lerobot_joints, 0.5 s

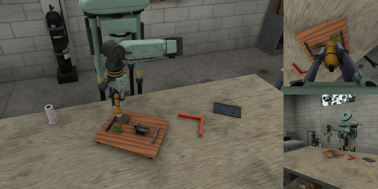R joints -42 105 73 107 69 102 -15, 656 -108 212, -2 0 -100, -81 -59 2, 29. Torso joints 610. Base. Camera 1392 -207 779, -78 22 -58, 28 96 -1
{"j1.pos": -42.2, "j2.pos": 105.1, "j3.pos": 72.5, "j4.pos": 106.7, "j5.pos": 69.1, "j6.pos": 102.0, "j7.pos": -15.4, "grip.pos": 24, "t1.pos": 610.5, "forward.pos": 0.0, "left.pos": 0.0, "turn_left.pos": 0.0}

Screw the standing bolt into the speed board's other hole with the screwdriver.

{"j1.pos": -41.7, "j2.pos": 104.7, "j3.pos": 73.3, "j4.pos": 106.4, "j5.pos": 69.8, "j6.pos": 101.4, "j7.pos": -15.3, "grip.pos": 0, "t1.pos": 610.6, "forward.pos": 0.0, "left.pos": 0.0, "turn_left.pos": 0.0}
